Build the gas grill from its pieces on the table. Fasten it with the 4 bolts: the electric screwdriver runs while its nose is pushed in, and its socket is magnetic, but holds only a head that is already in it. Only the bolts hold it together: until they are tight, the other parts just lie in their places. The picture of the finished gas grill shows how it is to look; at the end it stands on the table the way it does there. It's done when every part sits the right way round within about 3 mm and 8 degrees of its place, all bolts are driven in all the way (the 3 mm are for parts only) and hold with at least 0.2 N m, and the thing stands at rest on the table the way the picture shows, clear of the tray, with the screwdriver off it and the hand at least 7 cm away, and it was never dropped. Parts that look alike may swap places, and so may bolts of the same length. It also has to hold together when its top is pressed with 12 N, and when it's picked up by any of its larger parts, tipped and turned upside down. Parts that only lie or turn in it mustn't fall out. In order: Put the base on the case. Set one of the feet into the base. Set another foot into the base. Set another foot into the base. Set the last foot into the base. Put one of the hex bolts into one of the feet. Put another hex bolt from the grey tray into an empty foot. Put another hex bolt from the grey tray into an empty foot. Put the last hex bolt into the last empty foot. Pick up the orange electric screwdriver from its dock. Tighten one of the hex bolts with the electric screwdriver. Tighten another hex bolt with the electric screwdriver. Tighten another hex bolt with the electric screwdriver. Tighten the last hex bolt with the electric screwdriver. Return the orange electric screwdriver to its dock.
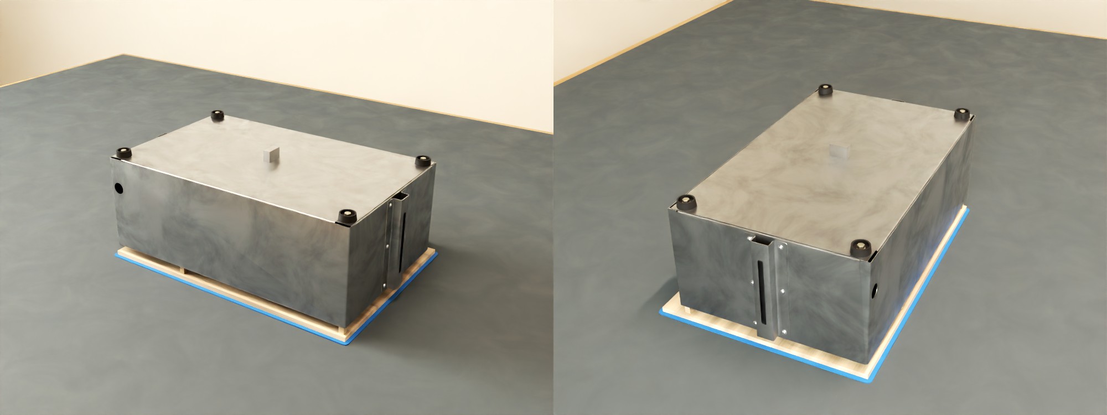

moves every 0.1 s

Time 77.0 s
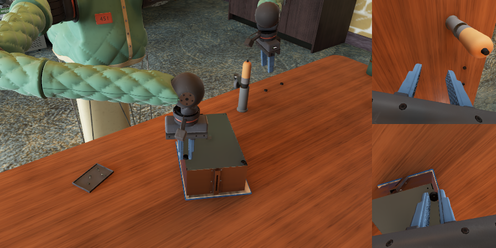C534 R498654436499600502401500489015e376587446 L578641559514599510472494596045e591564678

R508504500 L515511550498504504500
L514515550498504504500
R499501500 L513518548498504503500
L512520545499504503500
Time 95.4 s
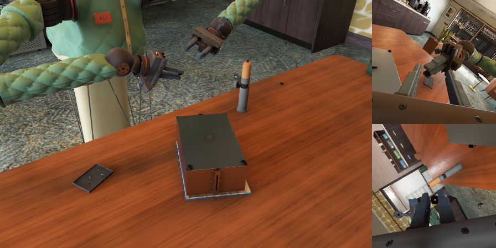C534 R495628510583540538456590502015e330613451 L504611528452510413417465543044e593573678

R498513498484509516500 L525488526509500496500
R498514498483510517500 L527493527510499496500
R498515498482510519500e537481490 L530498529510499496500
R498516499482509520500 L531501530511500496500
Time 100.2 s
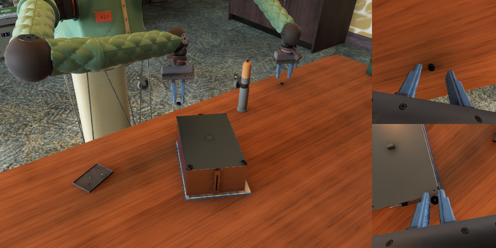C534 R491652507505587451401500488015e400584451 L613684624501600498400500492044e567591735

R499501498 L499501502500500500497
R500506495 L499505504
R500513491 L500511505
R501519488 L502516506
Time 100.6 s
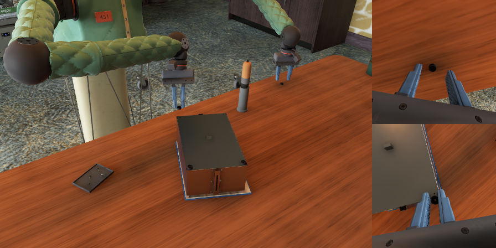C534 R492656504505587451401500488015e399586450 L614688625500600499400500492044e567591735

R501519489e500509500 L501516505
R501515494 L499513503
R501509498 L499507501500500500497
R499504500 L499502500
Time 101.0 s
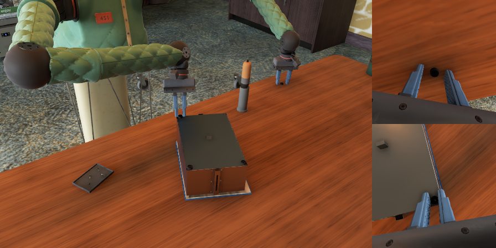C534 R493662502505587451401500488015e398589450 L614693626500600499400500492038e567592734

L499500500500500499497
hold
L498498500500500500497
hold
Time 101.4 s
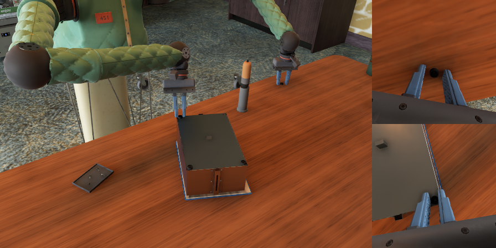C534 R492663502506587451401500488015e398589450 L614694626501600499400500492032e567592734

L499498500500500500497
hold
L499498501500500500497
hold
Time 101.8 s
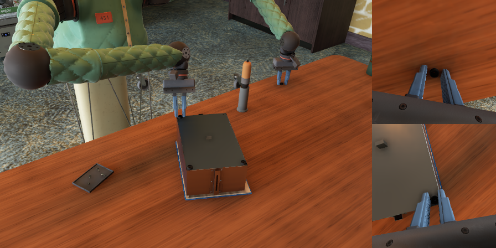C534 R492663502506587451401500488015e398589450 L614694626501600499400500492026e568592734

L499498500500500500497
hold
L499498500500500500497
hold
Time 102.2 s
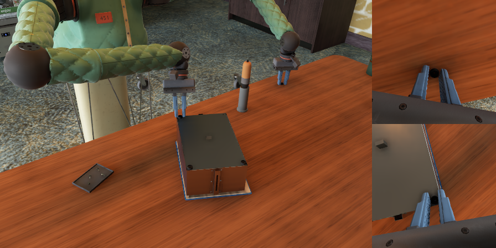C534 R492663502506587451401500488015e398589450 L614694626500600499400500492020e568592734

L499498501500500500497
hold
L498498500500500499497
hold
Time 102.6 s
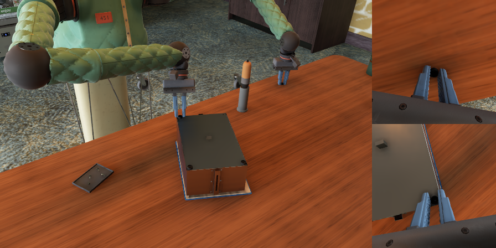C534 R492663502506587451401500488015e398589450 L614694626501600499400501492016e567592734

L499498500500500500497
hold
hold
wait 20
R499500500500500500513
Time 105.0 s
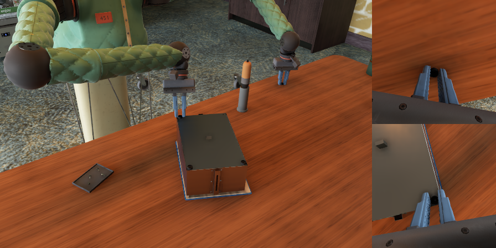C534 R492663502506587451401500488015e398589450 L614694626501600499400500492016e568592734

hold
hold
hold
R499497501 L499497501
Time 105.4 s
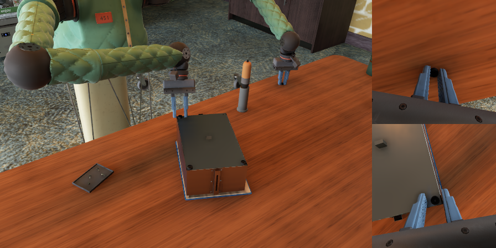C534 R493663502505587451401500488028e398590450 L614694626501600499400500492016e568592734

R499496501 L498494501
R498493500 L498487500
R495489497501500500500 L499477500
R488486491503500500500 L498466497
